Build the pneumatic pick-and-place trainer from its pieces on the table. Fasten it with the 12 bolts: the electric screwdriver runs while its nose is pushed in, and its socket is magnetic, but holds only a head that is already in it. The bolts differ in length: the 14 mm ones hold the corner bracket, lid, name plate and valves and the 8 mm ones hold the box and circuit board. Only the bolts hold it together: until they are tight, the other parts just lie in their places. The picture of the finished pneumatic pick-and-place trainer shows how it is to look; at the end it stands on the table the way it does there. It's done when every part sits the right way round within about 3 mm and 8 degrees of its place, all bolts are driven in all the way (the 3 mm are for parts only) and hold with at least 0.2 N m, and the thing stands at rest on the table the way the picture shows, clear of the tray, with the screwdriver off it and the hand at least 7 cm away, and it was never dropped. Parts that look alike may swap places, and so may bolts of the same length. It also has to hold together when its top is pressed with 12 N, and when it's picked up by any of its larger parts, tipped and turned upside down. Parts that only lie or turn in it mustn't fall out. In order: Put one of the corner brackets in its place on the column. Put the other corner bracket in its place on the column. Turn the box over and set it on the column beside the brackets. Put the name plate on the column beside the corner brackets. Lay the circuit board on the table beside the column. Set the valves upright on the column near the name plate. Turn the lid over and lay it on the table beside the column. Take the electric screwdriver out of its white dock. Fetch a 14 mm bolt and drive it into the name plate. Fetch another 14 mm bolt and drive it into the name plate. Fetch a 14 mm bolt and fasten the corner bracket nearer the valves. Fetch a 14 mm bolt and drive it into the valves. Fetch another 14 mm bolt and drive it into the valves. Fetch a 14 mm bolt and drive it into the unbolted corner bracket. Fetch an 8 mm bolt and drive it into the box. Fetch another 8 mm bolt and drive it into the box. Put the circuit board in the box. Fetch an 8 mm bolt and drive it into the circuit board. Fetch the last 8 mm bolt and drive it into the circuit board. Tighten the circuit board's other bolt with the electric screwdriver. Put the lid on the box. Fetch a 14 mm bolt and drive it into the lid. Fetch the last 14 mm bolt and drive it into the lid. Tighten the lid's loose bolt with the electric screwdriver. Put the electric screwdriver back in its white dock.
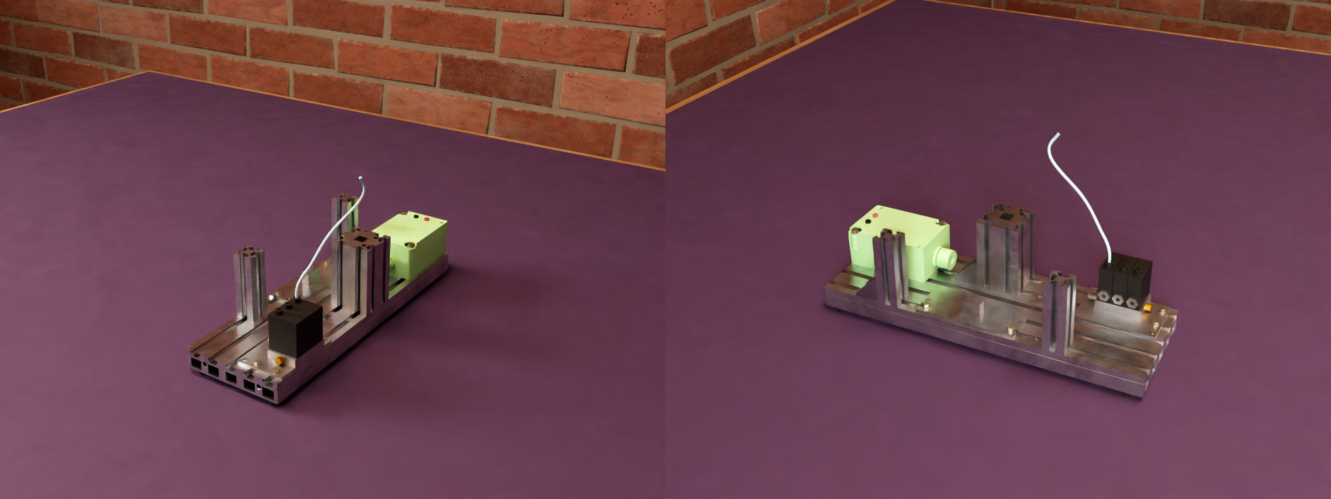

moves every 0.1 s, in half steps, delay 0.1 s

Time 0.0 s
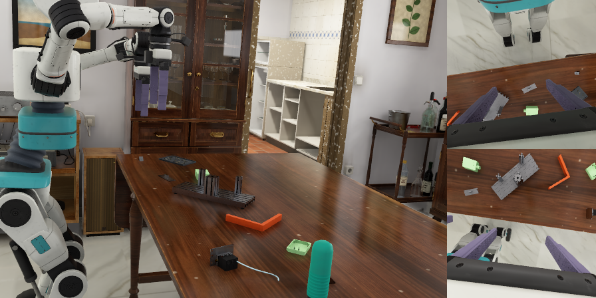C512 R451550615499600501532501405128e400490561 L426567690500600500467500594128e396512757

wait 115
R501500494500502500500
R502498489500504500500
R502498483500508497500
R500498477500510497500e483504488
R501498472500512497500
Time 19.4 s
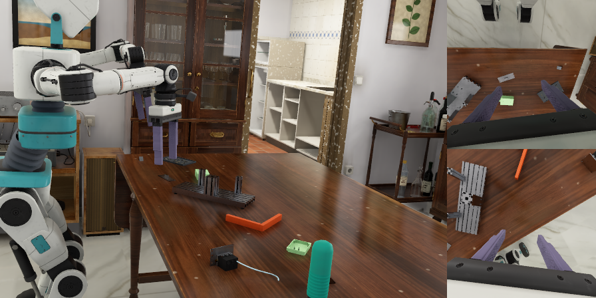C512 R461593605504600499464501407084e409532550 L428581717518596519450492586103e388514774

R498522501502500503500 L504544598518482481491
R498508501 L503544596520482480500
L503546596520482480491
L503544596520482480500
L501544597520480480492
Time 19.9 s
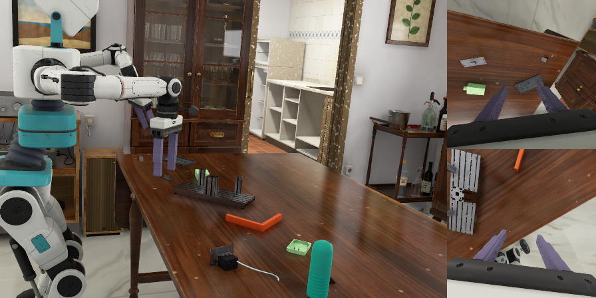C512 R460600606499600501464501407080e409532550 L429593744531586539434490574076e381519785

L501544597519480478500
L501544597519482478491
L503544596520482480500
L503544596520482480491
L501542597519482478500
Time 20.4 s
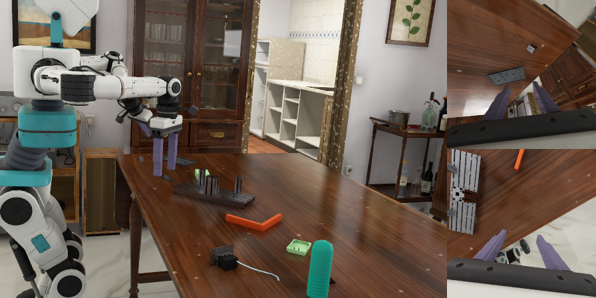C512 R460600606500600501464501407080e409532550 L429606770538571560420493559059e374528792

L499544594517482479492
L499546591518482481500
L500552573515486484500
L502560546509492488500
L503554523504496495500
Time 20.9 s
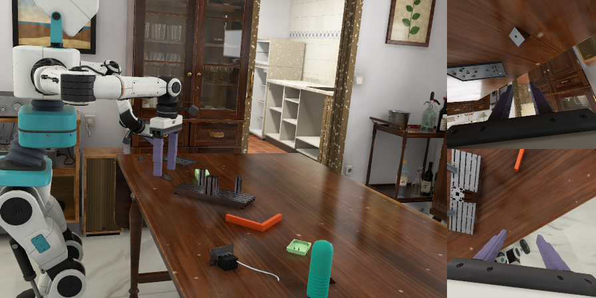C512 R460600606500600501464501407080e409532550 L429619795538553576411500545042e371539794

L500540507
L500522500500500500503
hold
L499502498
hold
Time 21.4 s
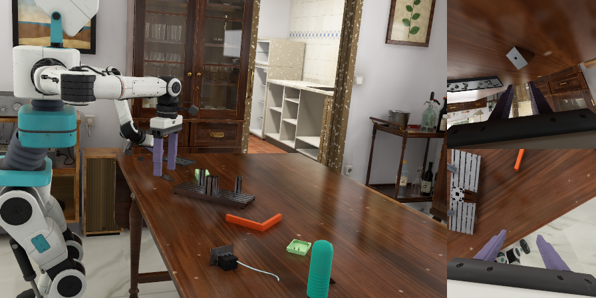C512 R460600606500600501464501407080e409532550 L430628798538550578410501543045e373545792

L500500500500500500495
hold
hold
L500500500500500500505
hold
hold
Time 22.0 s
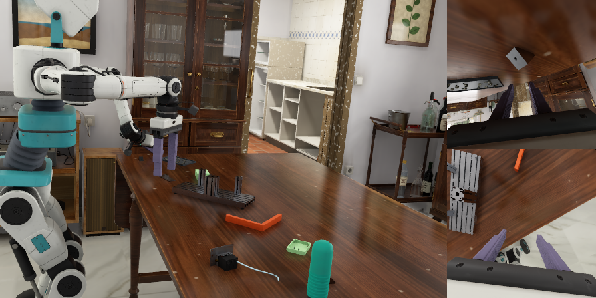C512 R460600606500600501464501407080e409532550 L430628798538550578410501543040e373545792

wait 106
L500492500
R502498499 L500480500500500500505
L495472496493496500500
L492472493483492501507
L485482486468484501500
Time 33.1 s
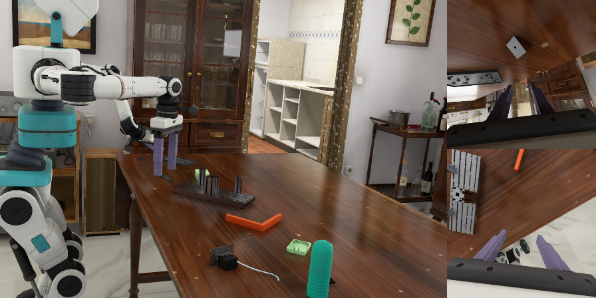C512 R460600605500600501464501407080e409532550 L429624797536553576409502541047e372542793

L479494479456476501504
L475500474448472502500
L473504471447472503504
L475502467445472504500
L475500467444472502503
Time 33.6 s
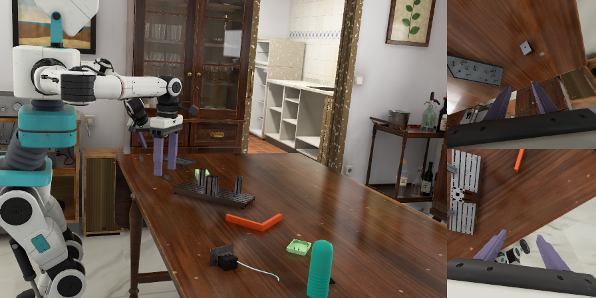C512 R460600605500600501464501407080e409532550 L422623790520583552402513515055e360536800

L476498468446472501500
L477496467446472501500
L478494464444472502500
L478494464445472504503
L480494467450474503500
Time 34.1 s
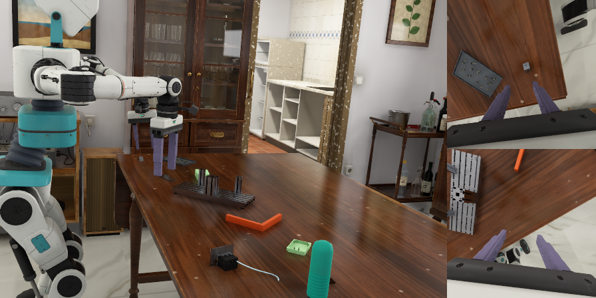C512 R460600605500600502464501407080e409532550 L416621780509600502403509478061e343535806

L483492471454476502500
L487492477466482501500
L492496486478490501500
L497498492490494500500
L500500497497498500500
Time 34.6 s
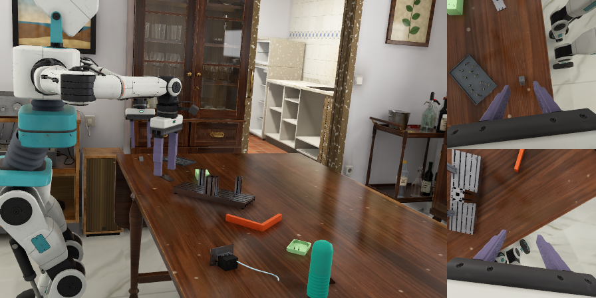C512 R460600605500600501464501407080e409532550 L413619775509597477407500463061e336536807

L499500498
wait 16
L500500500500500500490
L500506500
L500514497500500500470
L501526494
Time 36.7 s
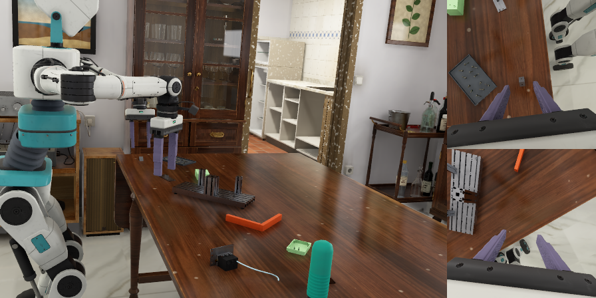C512 R460600605500600501464501407080e409532550 L413620774510597476407500463061e335537807

L503538490500500500469e514504499
L503540490
L502532493
L501524494
L502520496
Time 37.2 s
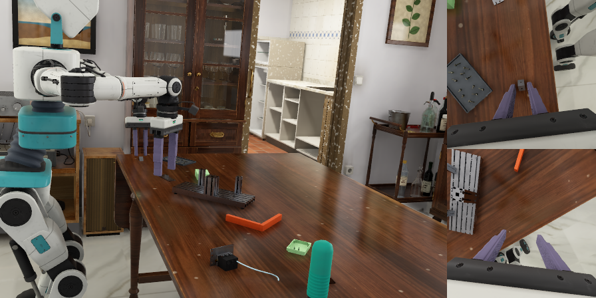C512 R460600605500600501464501407080e409533550 L413630772509597476407500463030e339539806

L503512498
hold
hold
L500500500500500500470
hold
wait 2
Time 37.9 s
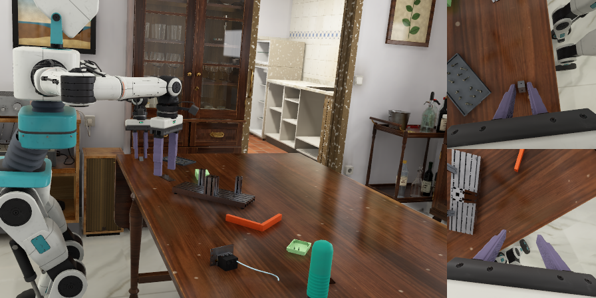C512 R460600605500600501464501407080e409533550 L414632772509597476407500463022e340539806

hold
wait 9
L500496500
L499484498
L499470496497496502500
L503458488493490508500
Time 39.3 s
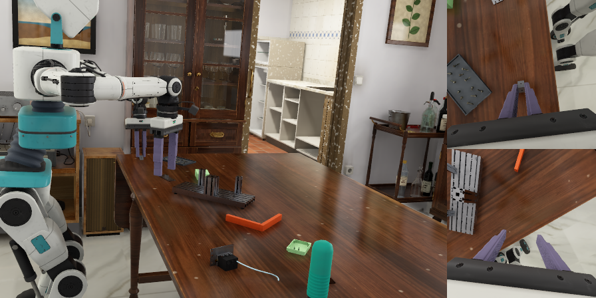C512 R460600605500600501464501407080e409533550 L413629772509597476407500463017e339539806

L507454477489480516500
L508460461483468523500
L512468450477458530500
L513470445474454535500
R500500503501502502500 L515468444473454533500
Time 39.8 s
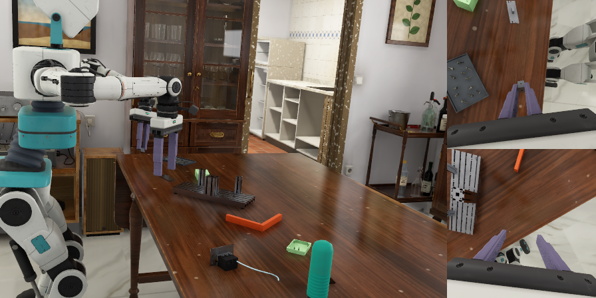C512 R460600605500600501464501407080e409533550 L416618762498593462424475440017e345537805

R497498512504502502500 L515468444474454532500
R492494526511504504496 L516466442473454533500
R488490544519506508500 L516466442473454533500e522500493
R486486564526510511492 L516466445474452535500
R479482584534514515500 L519464445474452535500
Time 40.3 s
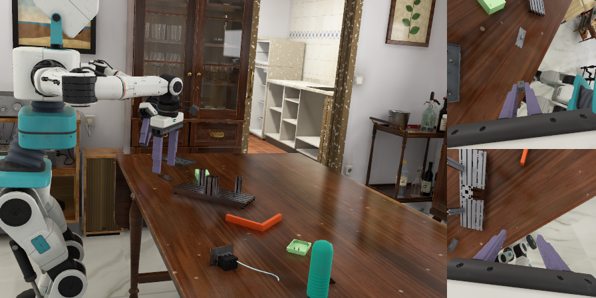C512 R458598613495599512460509409080e410533551 L420609746492578438469439427017e354538803

R475478597539516515489 L519466445473454533500
R475476602543516517500 L520466444474454532500
R475472607545516519495 L520464444474452532500
R477470605543516517500e504500502 L520464447473452533500
R477470605543518517495 L522464450473454533500
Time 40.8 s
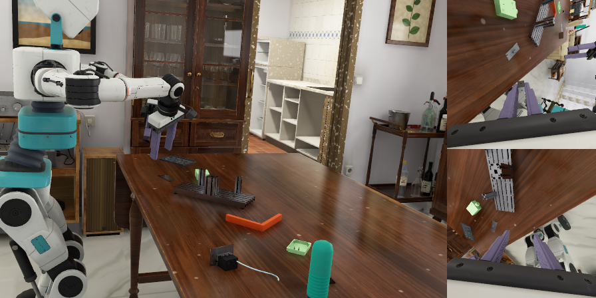C512 R452592640485586549443533424063e412535552 L426599731503559419523421443017e354540803

R477470605546518518500 L524466449474454535500
R479470604546516518496 L524466449474452535500
R479468604545516516500 L525466451473452533500
R480468603545518516495 L525466453474452532500
R481468600543518517500 L522466453474454532500
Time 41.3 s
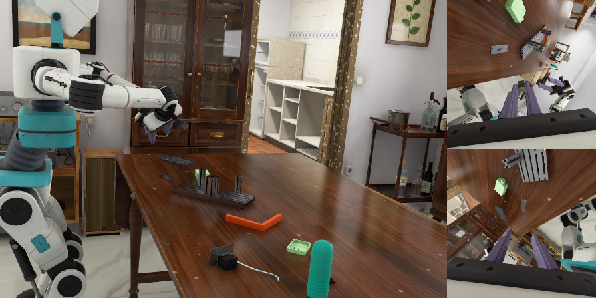C512 R446582672484552584425549455049e414538554 L434589716527540413569429489017e349540804

R483474593538514514500e523520520 L522468456474456532500
R486488581527510509500 L521472461477460530500
R490500563516506505500 L517478469483468523500
R493508543 L511486479488478514500
R494508525503502500503 L507492490492488509500
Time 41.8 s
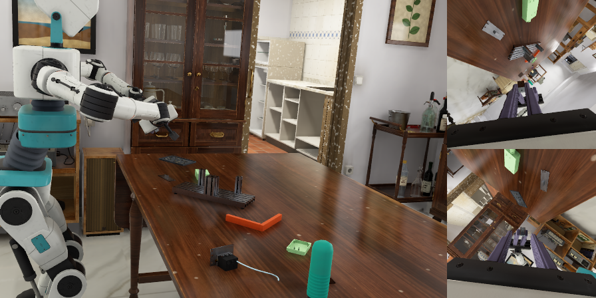C512 R442579690488532594418550472049e420543559 L438583707546533418582448525017e349538804

R497504510
R500500503500500500500
R500500500
R500500500500500500496
hold
